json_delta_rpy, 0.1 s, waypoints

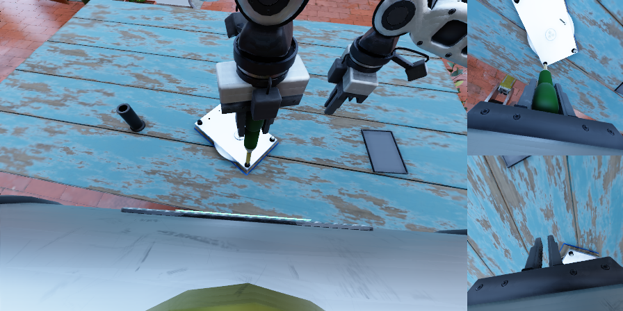R 420 -219 896, 0 0 -100, -99 16 0, 12. L 290 -19 969, -2 -1 -100, 21 -98 1, 34. Base. Head 4 64. Camera 102 4 1233, 44 3 -90, 7 -100 0

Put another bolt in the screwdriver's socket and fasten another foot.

{"right": {"position": {"x": -0.6, "y": 0.9, "z": 0.3}, "rotation": {"roll": -0.1, "pitch": 0.2, "yaw": -0.5}}, "left": {"position": {"x": 1.0, "y": 0.1, "z": -4.0}, "rotation": {"roll": 0.0, "pitch": 0.0, "yaw": 0.3}, "grip": 0.00}, "base": {"forward": 0.1, "left": 0.0, "turn_left": 0.0}}
